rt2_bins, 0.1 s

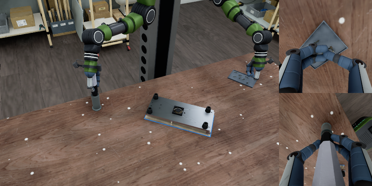R 240 -693 907, 0 -1 -100, -72 69 0, 19, tips 0 -17 145, 12 21 146, -12 19 146. L 553 132 800, -14 10 -98, 83 -53 -17, 0, tips 0 4 128, 12 -3 130, -12 -4 130. Base. Camera 1071 -1044 1683, -59 44 -68, 59 81 2

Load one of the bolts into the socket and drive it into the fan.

0 128 128 128 128 128 128 246 128 128 128 128 128 128 128 128 128 132 118 136 120 112 119 255 128 128 128 128 128 128 128 128 128 128 128 128
